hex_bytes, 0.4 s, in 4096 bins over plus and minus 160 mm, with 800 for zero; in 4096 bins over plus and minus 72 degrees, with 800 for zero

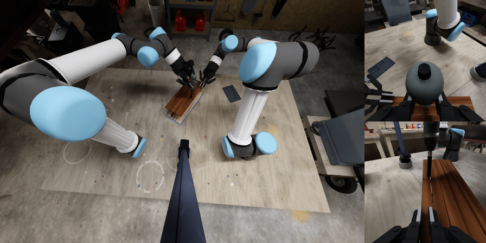R 143 693 562, -49 49 -72, -83 0 56, 10. L 54 562 466, 61 68 -40, -56 1 -83, 31. Camera 839, 0 93 37, 100 0 0

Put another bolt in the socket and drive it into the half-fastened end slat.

800800800800800800E1F7DC801824800800800E15
